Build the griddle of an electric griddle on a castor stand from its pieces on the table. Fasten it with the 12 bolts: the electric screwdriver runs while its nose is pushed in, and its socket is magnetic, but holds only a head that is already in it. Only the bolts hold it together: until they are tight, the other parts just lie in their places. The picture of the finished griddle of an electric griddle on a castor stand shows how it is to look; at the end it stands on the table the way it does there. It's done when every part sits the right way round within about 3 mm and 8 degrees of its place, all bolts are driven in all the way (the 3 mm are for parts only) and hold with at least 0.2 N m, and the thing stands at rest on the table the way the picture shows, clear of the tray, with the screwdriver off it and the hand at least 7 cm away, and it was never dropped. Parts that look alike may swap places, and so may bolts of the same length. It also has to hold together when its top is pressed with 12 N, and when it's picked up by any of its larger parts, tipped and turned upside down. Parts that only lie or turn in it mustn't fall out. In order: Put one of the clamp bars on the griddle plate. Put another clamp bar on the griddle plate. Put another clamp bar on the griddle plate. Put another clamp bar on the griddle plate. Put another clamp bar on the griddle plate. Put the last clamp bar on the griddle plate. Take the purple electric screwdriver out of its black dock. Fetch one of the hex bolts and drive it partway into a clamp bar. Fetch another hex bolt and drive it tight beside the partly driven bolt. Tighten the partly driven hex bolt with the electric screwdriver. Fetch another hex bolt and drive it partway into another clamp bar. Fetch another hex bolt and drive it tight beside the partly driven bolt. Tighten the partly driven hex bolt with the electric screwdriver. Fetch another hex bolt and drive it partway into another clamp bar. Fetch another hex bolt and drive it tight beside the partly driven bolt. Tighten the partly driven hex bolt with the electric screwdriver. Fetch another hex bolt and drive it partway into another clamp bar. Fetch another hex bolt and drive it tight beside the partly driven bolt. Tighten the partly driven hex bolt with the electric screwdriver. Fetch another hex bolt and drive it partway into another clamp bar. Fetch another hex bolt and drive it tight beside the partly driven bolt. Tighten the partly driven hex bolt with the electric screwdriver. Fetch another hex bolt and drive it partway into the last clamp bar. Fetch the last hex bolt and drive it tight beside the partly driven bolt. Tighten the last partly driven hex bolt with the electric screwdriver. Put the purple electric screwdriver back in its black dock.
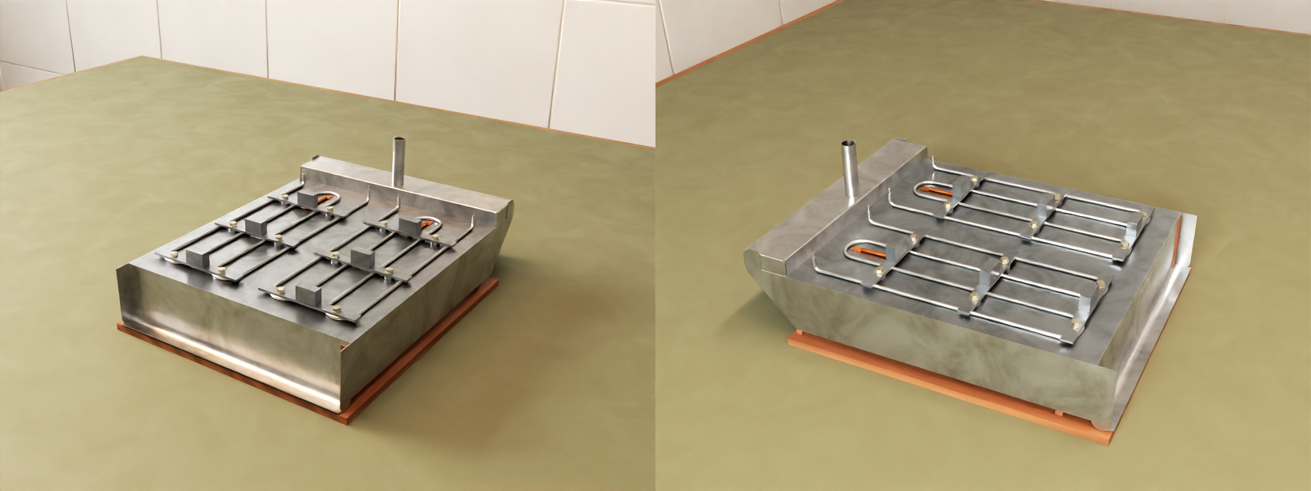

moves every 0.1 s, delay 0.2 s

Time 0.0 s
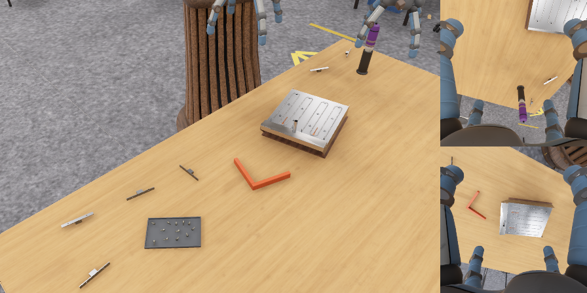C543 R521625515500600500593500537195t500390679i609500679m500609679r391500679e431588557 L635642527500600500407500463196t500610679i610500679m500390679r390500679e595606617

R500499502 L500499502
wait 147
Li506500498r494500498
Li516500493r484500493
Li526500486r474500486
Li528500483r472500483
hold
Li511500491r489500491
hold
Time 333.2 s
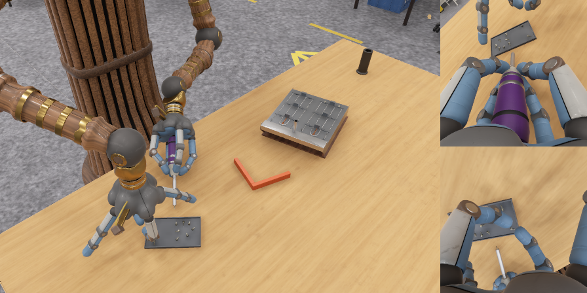C543 R452707392499600500445499583013t500484663i645500659m500516662r354500657e361598425 L468706442505541409407468481020t500521677i523500678m501481677r483500678e490683608

Lt503482489
Lt503482489
Lt503482489
Lt503482489
Lt503482489
Lt503482489
Lt503482489
Lt503482489
Lt503482489
Lt503482489
Lt503482489
Lt503482489
Lt503482489
Lt503482489r516498491
Lt503482489
Lt503482489
Lt503482489
Lt503482489
Lt503482489
Lt503482489
Lt503482489
Lt503482489
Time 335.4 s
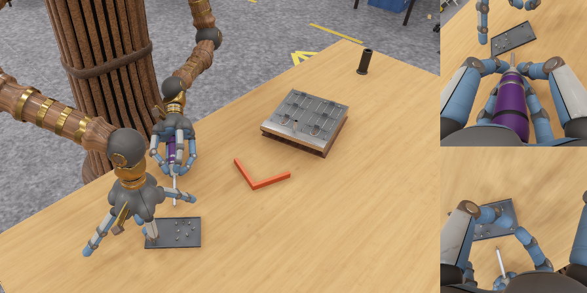C543 R452707392499600500445499583013t500484663i645500659m500516662r354500657e361598425 L468706442505541409407468481021t500521677i523500678m501481677r483500678e490683608

Lt503482489
Lt503482489
Lt503482489
Lt503482489
Lt503482489
Lt503482489
Lt503482489
Lt503482489
Lt503482489
Lt503482489
Lt503482489
Lt503482489
Lt503482489
Lt503482489
Lt503482489
Lt503482489
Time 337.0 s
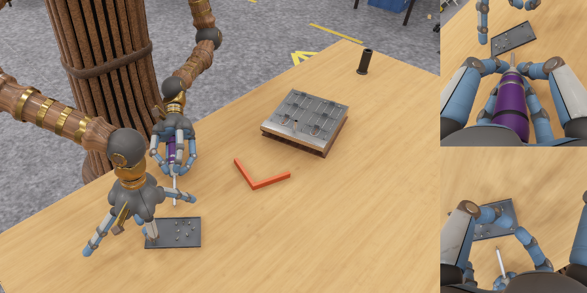C543 R452707392499600500445499583013t500484663i645500659m500516662r354500657e361598425 L468706442505541409407468481021t500521677i523500678m501481677r483500678e490683608

Lt503482489
Lt503482489
Lt503482489
Lt503482489r516499491
Lt503482489
Lt503482489
Lt503482489
Lt503482489
Lt503482489
Lt503482489
R500499501499501500500 L501497503501500500500t503482489
R501499501499506500500 L505494507502500500500t503482489
R501499500500512500500 L510491512503500500500t503482489
R503500499500521500500 L518485518505499501500t503482489e528492505
R504501499500529500500e507505500 L524481524507499502500t503482489
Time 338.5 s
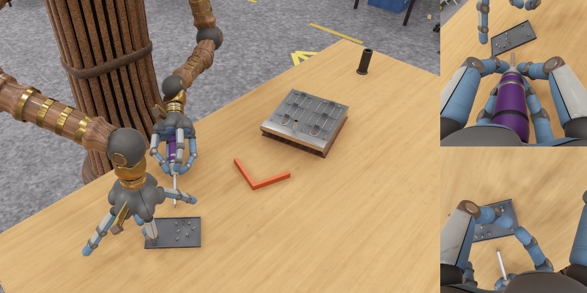C543 R453707391499600500448500585013t500484663i645500659m500516662r354500657e361598425 L469705443505542410407469480020t500521677i523500678m501481677r483500678e492683608

R504503499500533500500 L528477528509500502500t503482489
R504503498500535500500 L530476530510500502500t503482489e538482508
R504503498500536500500 L531476531511499502500t503482489e537480508
R504503497499536500500 L533477532511499502500t503482489
R504503498499534500500 L536476533511499502500t503482489e537479509
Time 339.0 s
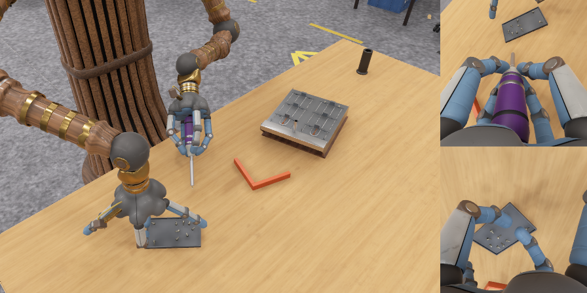C543 R455708390499600500500499600013t500484663i645500659m500516662r354500657e363601425 L482696456504554416408469475020t500521677i523500678m501481677r483500678e510676613

R503502498500534500500 L537475534512499502500t503482489e537476508
R503502498500535500500 L536477534512499502500t503482489e534476508
R503503498499535500500 L535479533511498502500t503482489e531477509
R503503498499536500500 L535481533511498502500t503482489
R503502498500535500500e508507501 L534482533511499502500t503482489e527477510
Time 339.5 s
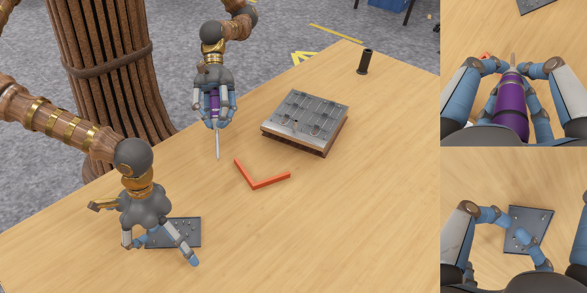C543 R457710388499600501563500578013t500484663i645500659m500516662r354500657e366605426 L501685474504570428410472467020t500521677i523500678m501481677r483500678e528665620

R503502499500533500500 L534483533511499502500t503482489e526475510
R503501499499529500500 L533484532511498502500t503482489e524475510
R502500499499521500500 L533485532511498502500t503482489
R501500500500512500500 L532488531511498502500t503482489e521477509
R500500501500505500500 L532490532511498501500t503482489i464504474
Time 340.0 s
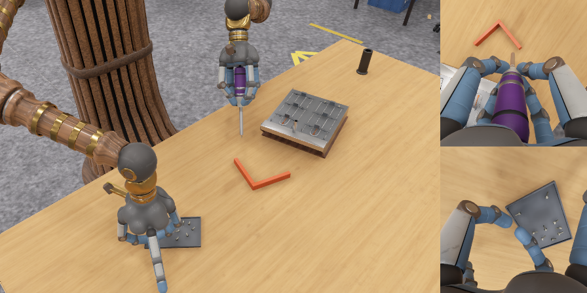C543 R458712386499600500597501525013t500484663i645500659m500516662r354500657e368608427 L519676491503582443412475460020t500521677i523501678m501481677r483500678e541653627

L533490533511498501500t503482489e518477511
L533489533511499502500t503482489
L533490532511499501500t503482489e516476510
L533492531511498501500t503482489
L533494532511498501500t503482489e513477509
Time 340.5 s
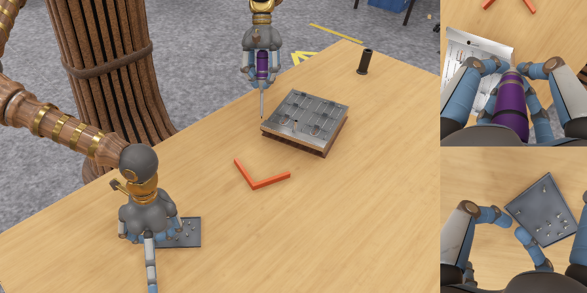C543 R459713386499600500599501513013t500484663i645500659m500516662r354500657e368609427 L537672509502591460414481453020t500521677i523501678m501481677r483500678e550642635

L534495533512498501500t503482489
L535496534512498501500t503482489e511477509
L536497533511498501500t503482490
L535499532511498501500t503482490e511476510
L532501530510498501500t503482489i464503474e515465510
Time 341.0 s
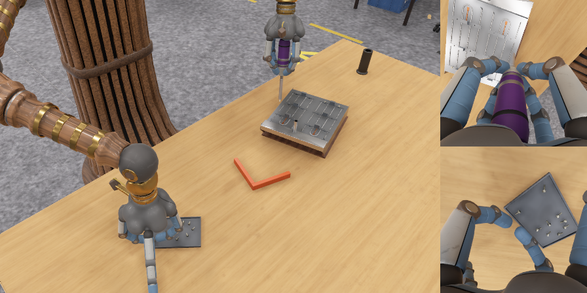C543 R459713386499600500599501514013t500484663i645500659m500516662r354500657e368609427 L555670527501598479416490447020t500521677i523501678m501481677r483500678e556630642

L527502525509498500500t503482489e514467508
L520503519507498500500t503482489
L512505513504499500500t503482489
L505503506t503482489
L501502502t503482489
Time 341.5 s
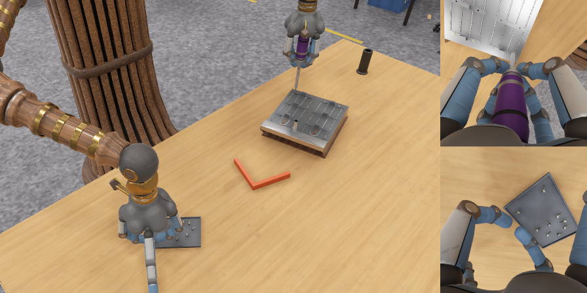C543 R459713386499600500599501514013t500484663i645500659m500516662r354500657e368609427 L571671541500600495417497444020t500521677i523501678m501481677r483500678e561617647

Lt503482489m504523486
Lt503482489
Lt503482489
Lt503482489
Lt503482489
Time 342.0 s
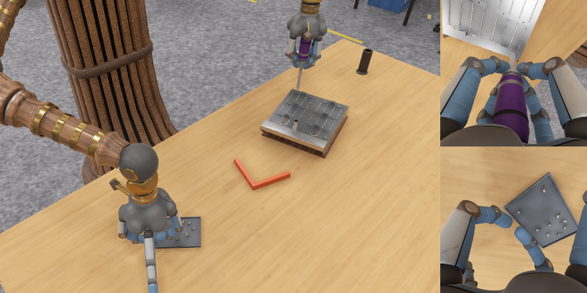C543 R459713386499600500599501514013t500484663i645500659m500516662r354500657e368609427 L573673543500600497418498443020t500521677i523501678m501481677r483500678e560618648

Lt503482489
Lt503482489
Lt503482489
Lt503482489
Lt503482489
Lt503482489
L499499500t503482489
L499500499t503482489
L499502499t503482489
L500502499t503482489
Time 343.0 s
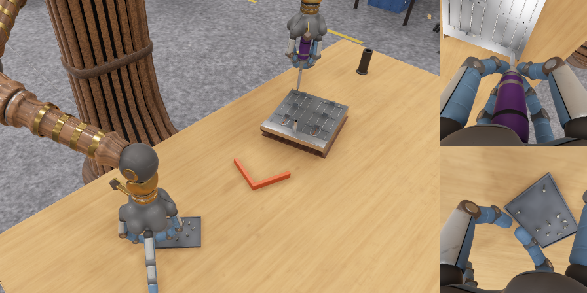C543 R459713386499600500599501514013t500484663i645500659m500516662r354500657e368609427 L573673543500600497418499443020t500521677i523501678m501481677r483500678e560618648

L500501499t503482489
L499501499t503482489
Lt503482489
L498500500t503482489
L499500500t503482489
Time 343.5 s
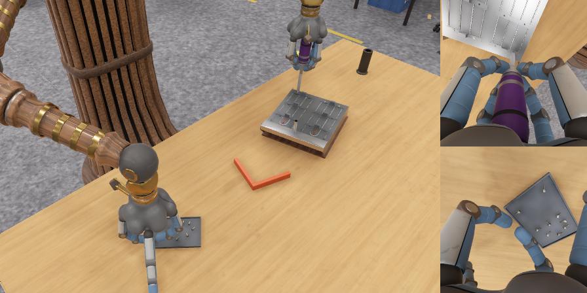C543 R459713386499600500599501514013t500484663i645500659m500516662r354500657e368609427 L574675542500600497418499443020t500521677i523501678m501481677r483500678e560619647

L499500501t503482489
Lt503482489
Lt503482489
L499499501t503482489
L499499500t503482489
